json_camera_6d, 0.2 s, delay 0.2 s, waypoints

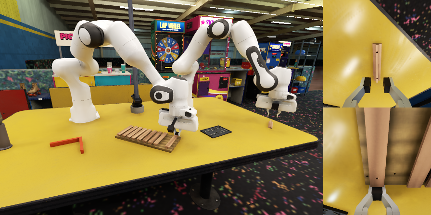R 80 133 816, -1 95 30, -91 -13 40, 0. L 687 43 985, 0 95 30, 83 17 -53, 22. Camera 401, 1 -95 -30
{"right": {"position": [0.080, 0.133, 0.816], "rotation": [-0.419, 0.271, -0.867, -0.908, -0.135, 0.397], "gripper": 0.000}, "left": {"position": [0.687, 0.043, 0.985], "rotation": [0.559, -0.249, 0.791, 0.829, 0.173, -0.531], "gripper": 0.022}}

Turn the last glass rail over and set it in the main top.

{"right": {"position": [0.083, 0.120, 0.817], "rotation": [-0.414, 0.280, -0.866, -0.910, -0.140, 0.390], "gripper": 0.000}, "left": {"position": [0.683, 0.058, 0.986], "rotation": [0.559, -0.249, 0.791, 0.829, 0.173, -0.531], "gripper": 0.022}}
